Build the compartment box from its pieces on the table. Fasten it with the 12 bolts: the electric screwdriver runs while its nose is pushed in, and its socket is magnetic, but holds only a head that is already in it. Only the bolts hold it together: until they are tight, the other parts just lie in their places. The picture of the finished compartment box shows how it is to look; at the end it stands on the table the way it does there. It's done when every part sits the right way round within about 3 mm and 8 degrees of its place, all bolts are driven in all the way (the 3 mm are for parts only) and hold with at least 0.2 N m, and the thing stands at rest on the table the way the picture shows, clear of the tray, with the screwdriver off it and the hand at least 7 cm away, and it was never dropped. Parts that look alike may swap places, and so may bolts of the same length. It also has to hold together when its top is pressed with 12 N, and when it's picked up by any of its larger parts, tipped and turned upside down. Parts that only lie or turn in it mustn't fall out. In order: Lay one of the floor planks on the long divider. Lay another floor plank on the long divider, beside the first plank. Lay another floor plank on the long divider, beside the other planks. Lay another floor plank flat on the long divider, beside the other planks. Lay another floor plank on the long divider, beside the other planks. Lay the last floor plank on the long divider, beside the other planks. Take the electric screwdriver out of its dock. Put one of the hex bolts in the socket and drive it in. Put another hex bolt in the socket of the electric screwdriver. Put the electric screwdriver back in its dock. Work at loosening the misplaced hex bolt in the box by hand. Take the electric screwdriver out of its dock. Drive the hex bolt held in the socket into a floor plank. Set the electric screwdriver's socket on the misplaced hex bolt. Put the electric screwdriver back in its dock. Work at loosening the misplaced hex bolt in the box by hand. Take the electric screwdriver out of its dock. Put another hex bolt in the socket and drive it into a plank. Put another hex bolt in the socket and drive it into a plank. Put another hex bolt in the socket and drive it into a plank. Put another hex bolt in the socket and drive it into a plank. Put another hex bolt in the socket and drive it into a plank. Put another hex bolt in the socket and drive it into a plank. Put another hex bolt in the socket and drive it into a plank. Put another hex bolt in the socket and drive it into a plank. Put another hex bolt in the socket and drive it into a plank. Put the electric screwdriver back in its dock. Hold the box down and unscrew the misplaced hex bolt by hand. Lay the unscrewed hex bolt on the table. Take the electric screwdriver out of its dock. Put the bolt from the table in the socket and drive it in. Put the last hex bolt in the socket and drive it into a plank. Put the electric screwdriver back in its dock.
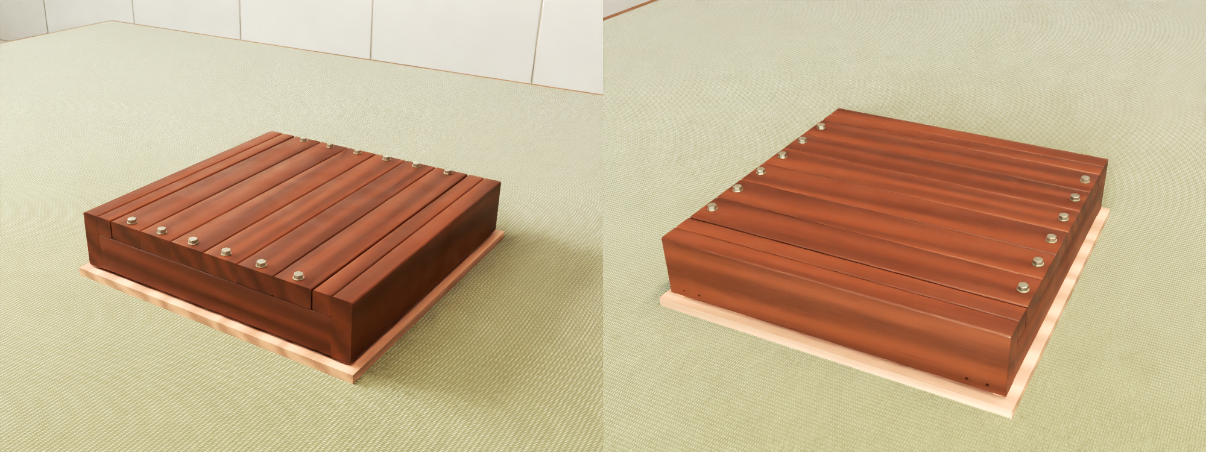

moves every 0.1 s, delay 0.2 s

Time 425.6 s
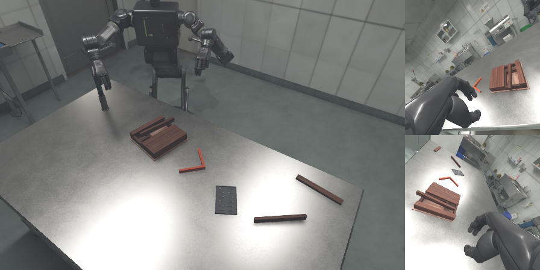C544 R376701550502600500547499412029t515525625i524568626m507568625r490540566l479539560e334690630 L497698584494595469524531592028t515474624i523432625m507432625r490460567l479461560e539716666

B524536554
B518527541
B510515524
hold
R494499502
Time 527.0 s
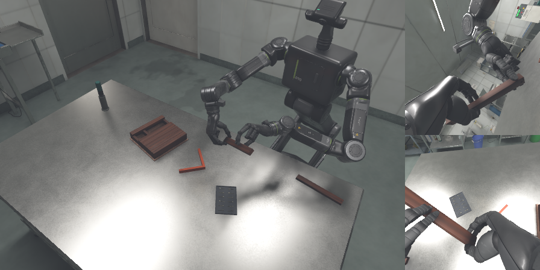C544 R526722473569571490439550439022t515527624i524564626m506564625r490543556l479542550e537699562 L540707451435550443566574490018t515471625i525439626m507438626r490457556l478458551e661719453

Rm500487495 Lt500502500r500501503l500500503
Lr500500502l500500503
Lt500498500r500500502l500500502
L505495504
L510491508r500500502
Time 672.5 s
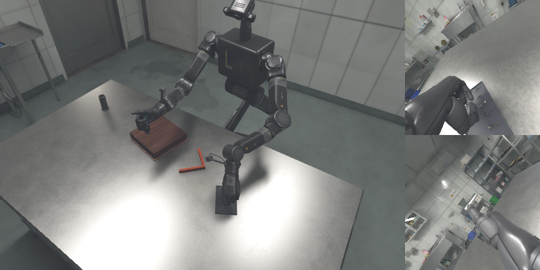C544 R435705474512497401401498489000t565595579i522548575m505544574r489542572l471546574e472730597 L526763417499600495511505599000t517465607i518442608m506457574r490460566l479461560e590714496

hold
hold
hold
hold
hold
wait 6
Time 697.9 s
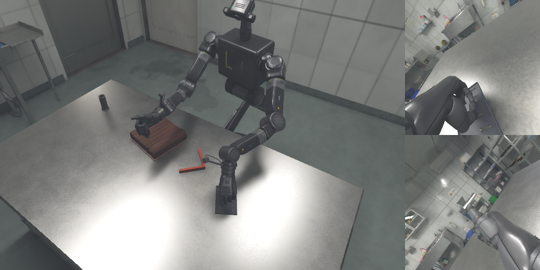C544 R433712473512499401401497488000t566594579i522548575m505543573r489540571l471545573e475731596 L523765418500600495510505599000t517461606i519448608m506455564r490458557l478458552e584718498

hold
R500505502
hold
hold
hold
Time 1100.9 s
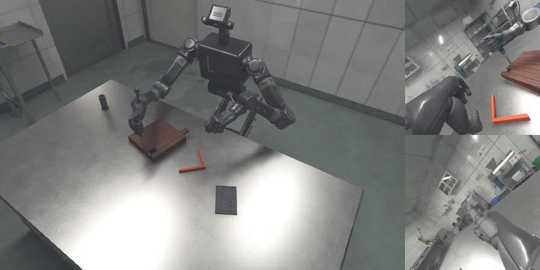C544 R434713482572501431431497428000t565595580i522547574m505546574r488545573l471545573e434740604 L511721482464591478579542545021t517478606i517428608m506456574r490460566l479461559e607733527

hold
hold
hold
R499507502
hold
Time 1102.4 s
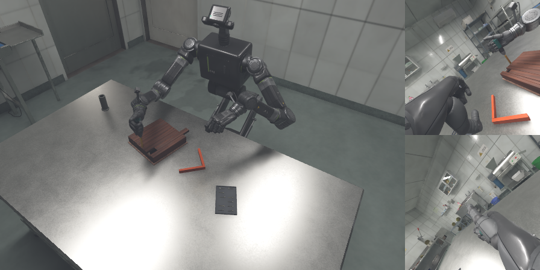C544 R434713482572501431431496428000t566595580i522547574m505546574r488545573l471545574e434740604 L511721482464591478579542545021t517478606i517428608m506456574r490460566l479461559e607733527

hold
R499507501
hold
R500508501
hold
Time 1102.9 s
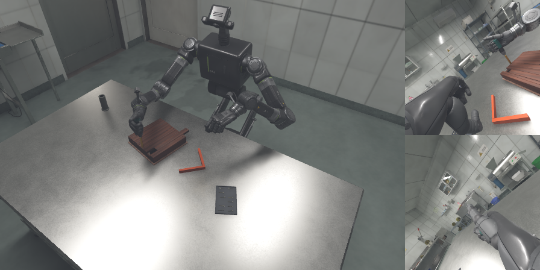C544 R434713482572501431431496428000t566595580i522547574m505545574r488545573l471545574e434740604 L511721482464591478579542545021t517478606i517428608m506456574r490460566l479461559e607733527

hold
R499507502
R499507502
R499508502
hold
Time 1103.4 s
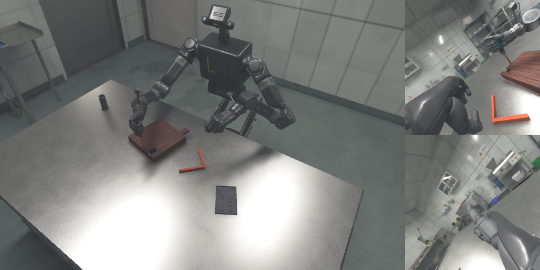C544 R434714482572501431431496428000t566595580i522547574m505545574r488545573l471545573e434740604 L511721482464591477579542545021t517478606i517428608m506456574r490460566l479461559e607733527

hold
hold
hold
hold
hold
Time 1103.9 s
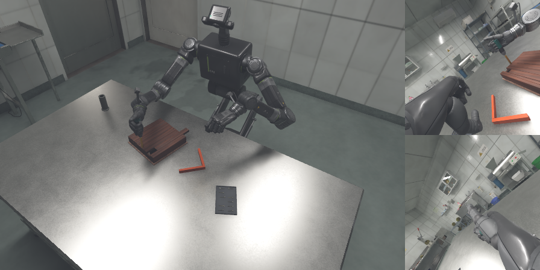C544 R434714482572501431431496428000t566595580i522547574m505545574r488545573l471545574e434740604 L511721482464591478579542545021t517478606i517428608m506456574r490460566l479461559e607733527

hold
R500508501
hold
hold
hold
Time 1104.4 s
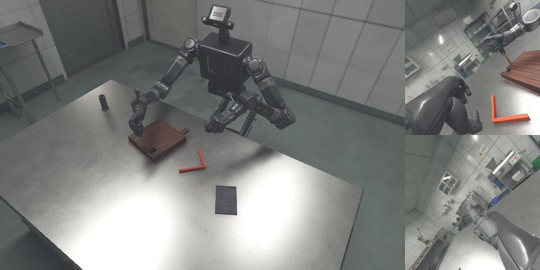C544 R434714482572501431431496428000t566595580i522547574m505545574r488545573l471545573e435740604 L511721482464591478579542545021t517478606i517428608m506456574r490460566l479461559e607733527

hold
R499508502
hold
Ri500500497m500501496r500500497l500500499
Rm500500496
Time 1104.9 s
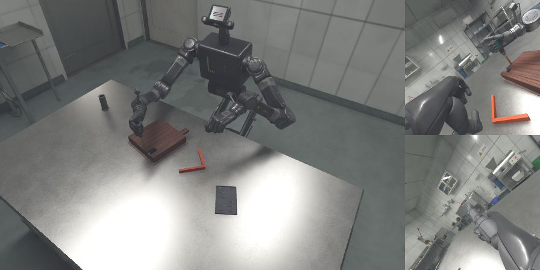C544 R434714482572501431431496428000t566595579i522547574m505545573r489544573l471545573e435740604 L511721482464591478579542545021t517478606i517428608m506456574r490460566l479461559e607733527

hold
hold
hold
hold
hold
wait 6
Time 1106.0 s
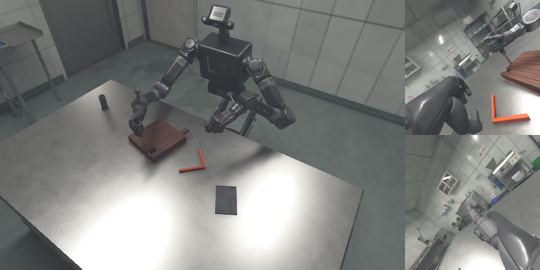C544 R434714482572501431431496428000t566595579i522547573m505545573r489544573l471545573e435741604 L511721482464591478579542545021t517478606i517428608m506456574r490460566l479461559e607733527

hold
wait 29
Lt500501502i500498503m500500502
Lt500506510i500491511m499499514
Lt502517516i501478516m498487534
Lt500527514i505472512m499457546
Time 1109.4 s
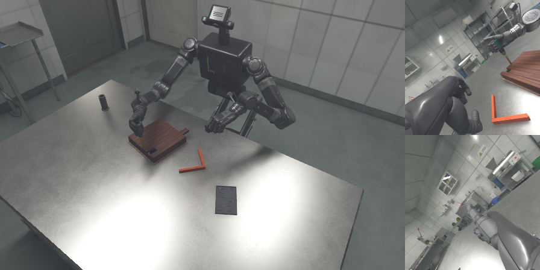C544 R434714482572501431431496428000t566595579i522547573m505545573r489544573l471545573e435741604 L511721482464591478579542545023t517479608i516426610m506456576r490460566l479461559e607733527

Lt498525507i506482505m501447534
Lt498516500i506494500m502454513
Lt498507499i503497499m501475501
hold
hold
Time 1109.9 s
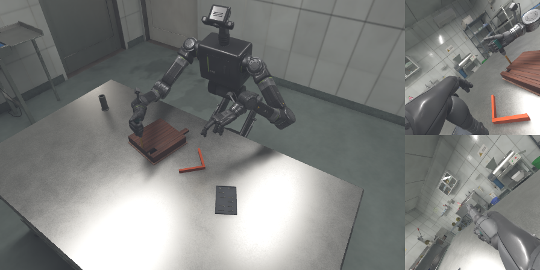C544 R434714482572501431431496428000t566595579i522547573m505545573r489544573l471545573e435741604 L511721482464591478579542545096t516511623i523399626m506400626r490460566l479461559e607733527

L499499501t500494501i501500500m500503500
L494500499503500502500t500488501i500506500m500509500
L488501497507499505500t500484501i500510500m500512500
L482502496511499507500t500486500i500509499m500512500
L479503495514498508500t500487500i500509499m500512500
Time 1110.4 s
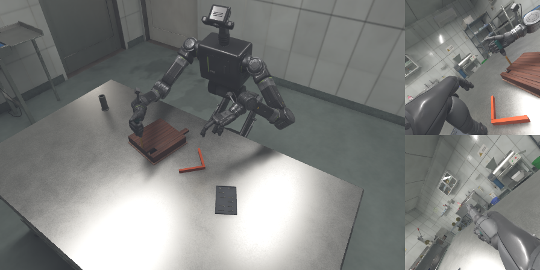C544 R434714482572501431431496428000t566595579i522547573m505545573r489544573l471545573e435741604 L510721482462591480578542547087t515503624i523403626m506400625r490460566l479461559e606733527

L476503494515498508500t500486500i500511500m500512500
L474504493515498509500t500487500i500513500m500512500
L473505494516498510500t500489500i500512500m500512500
L473506495516498510500t500491500i500512500m500512500
L473505494516498509500t499500500i500504500m500505500
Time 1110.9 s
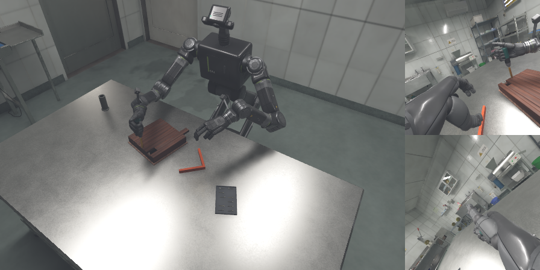C544 R434714482572501431431496428000t566595579i522547573m505545573r489544573l471545573e435741604 L499723479451587499571541558050t515483624i523418625m506418625r490460566l479461559e595738525

L473505493516498509500t500498499i500502499m500502499r500500499l500500499
L473504493516498510500t501492498i500504499m500504499r500500497l500500497
L474505494516497510500t501489498i500506499m500505499
L474505494516497510500r500500497l501500497
L474505494516498509500t500494499i500503500m500503499r500500497l501499498
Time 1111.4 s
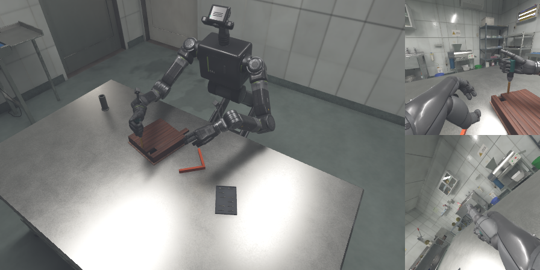C544 R434714482572501431431496428000t566595579i522547573m505545573r489544573l471545573e435741604 L483726476435572523561532572027t516472623i523430624m506430624r490460564l479461557e582742525

L473505494516498509500i500503500m500503499r500500497l501499498
L473505494515498510500t500497500m500503500r500500497l500500498
L473506494516497510500t500498500i500503500r500499497l500500498
L473506494516497510500t499509502i500497501m500498502r500500503l500501502
L474507495515498509500
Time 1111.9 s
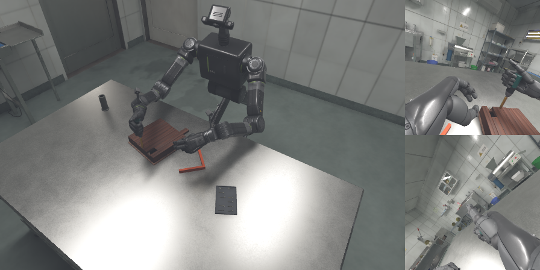C544 R434714482572501431431496428000t566595579i522547573m505545573r489544573l471545573e435741604 L471729473424553538555521581015t516465622i523436624m506435623r490460560l479460554e569744526

L475507496515498509500r500500503
L478508496513498507500t500503501r500500502l500500502
L480511498510498506500r500500502
L485514501506499504500l500500502
L488517503504499503500r500500502l500500502
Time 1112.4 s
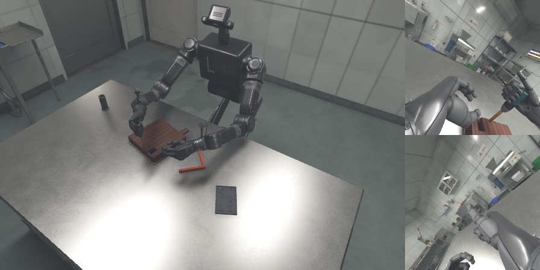C544 R434714482572501431431496428000t566595579i522547573m505545573r489544573l471545573e435741604 L456733470416527546549505587026t515474624i523433625m506433625r490460563l479461557e556744529

L491519503502499501500
L491520504
L492521504
L493520505
L494518505
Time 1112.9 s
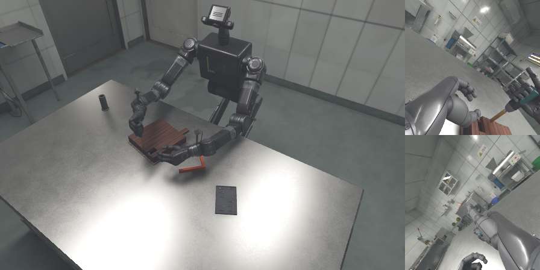C544 R434714482572501431431496428000t566595579i522547573m505545573r489544573l471545573e435741604 L451742471414521547548503588026t515474624i524433625m506433625r490460565l478461559e550746532

L496514503
L497509502
L498507502
L498503502
hold
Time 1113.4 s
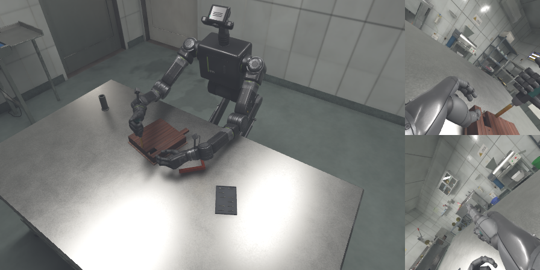C544 R434714482572501431431496428000t566595579i522547573m505545573r489544573l471545573e435741604 L448750473414521547548503588026t515474624i523433625m506433625r490460565l478461559e548747535

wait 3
R500505501
R500497501
R500487502
R500477502
R500466502e492486495
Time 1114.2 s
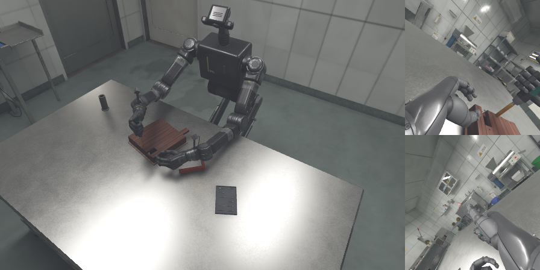C544 R434713481572501431431497428000t566595579i522547573m505545573r489544573l471545573e434740604 L448751473414521547548502588026t515474624i523433625m506433625r490460565l478461559e547748535

R502466502e487481497
R502473502e487481499
R500481501
R500488501
hold
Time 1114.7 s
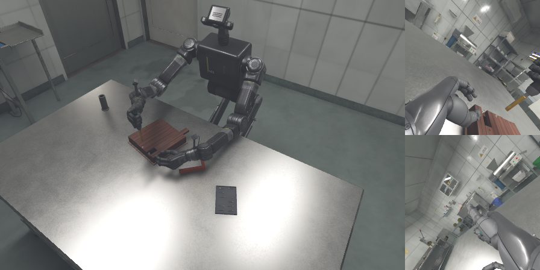C544 R434701482572500431431497428000t566595579i522546573m505545573r489544573l471545573e430734603 L448751473414522547548503588026t515474624i523433625m506433625r490460565l478461559e548748535

R501497501
R501498501
hold
hold
hold
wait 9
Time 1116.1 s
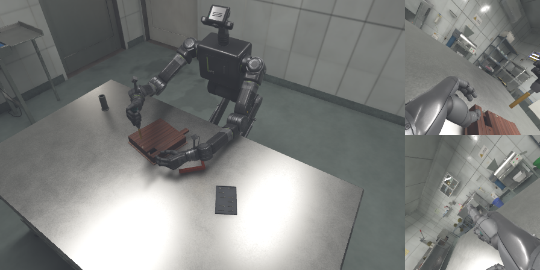C544 R433698482572500431431497428000t566595579i522546573m505545573r489544573l471545573e429732602 L448751473414522547548502588026t515474624i523433625m506433625r490460565l478461559e548748535

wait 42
R501498501
R503500497500504501500
R505501492500508501500
R508502488500512500500
R509502486500514500500
R509504485499516500500
R508504485499516500500
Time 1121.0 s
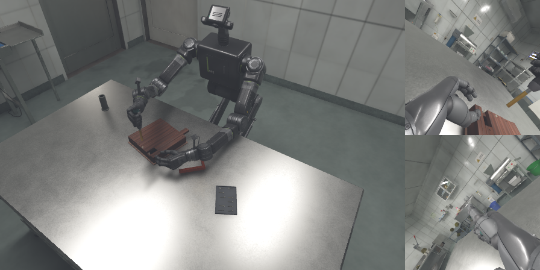C544 R435699478565500424424497435000t566595579i522546573m505545573r489544573l471545573e432734601 L448751473414522547548502588026t515474624i523433625m506433625r490460565l478461559e548748535

R507506488500514500500e537511483
R506507491500512500500e528507488
R504508494500509500500e519504493
R503509496500506500500e512503496
R501511499
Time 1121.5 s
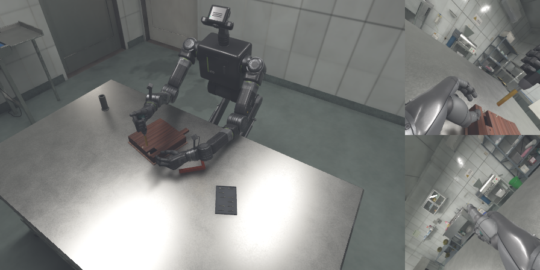C544 R437702471545499411411497455000t566595579i522546573m505545573r489544573l471545573e450741593 L448751473414521547548502588026t515474624i524433625m506433625r490460565l478461559e548748535

R500511500e499503503
R500508501e496501504
R500507502e495500504
R500506502e495500503
R500504501e494499502
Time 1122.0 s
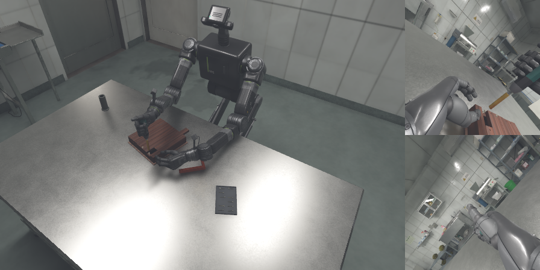C544 R438708469540498408408497460000t566595579i522546573m505545573r489544573l471545573e452743593 L448751473414522547548502588026t515474624i523433625m506433625r490460565l478461559e548748535

hold
hold
hold
hold
hold
hold
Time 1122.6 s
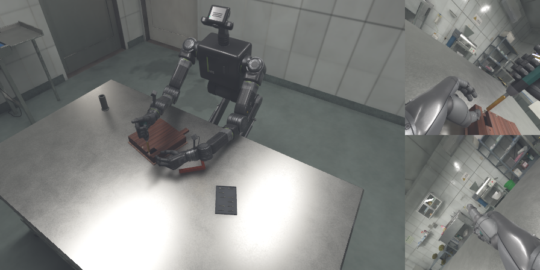C544 R438710469540498408408497460000t566595579i522546573m505545573r489544573l471545573e451743594 L448751473414521547548502588026t515474624i523433625m506433625r490460565l478461559e548748535

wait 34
R500500501e497498500
R500502501e496497501
R500502501e495497501
R500502501
Re497498500
R500500501
